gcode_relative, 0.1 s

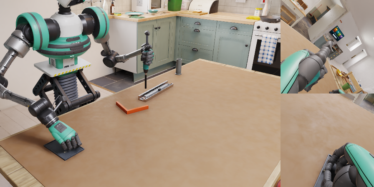R 525 -330 -1, 2 26 -96, 100 9 4, 0, tips 18 40 106, 19 52 108, 7 45 63, -11 43 56, -22 42 51. L 430 174 272, -1 -100 1, -100 1 -1, 0, tips 65 -96 79, 21 -45 80, 5 -43 81, -11 -36 77, -29 -50 77. Base. Camera 1334 -843 658, -60 69 -41, 75 66 1

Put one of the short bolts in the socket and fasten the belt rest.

T1 G91 G1 X-0.1 Y-0.4 Z4.1
